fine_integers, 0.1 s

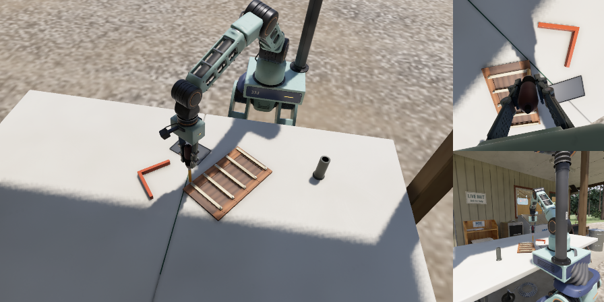R 583 -244 161, 2 -1 -100, -50 -87 0, 30. Base. Camera 1290 -49 1035, -66 -6 -75, -15 99 5
58271,-24367,16096,30325,-8070,376,3014,0,0,0

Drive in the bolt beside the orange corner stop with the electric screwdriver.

58408,-23895,16096,30328,-8061,383,137,0,-11,-1
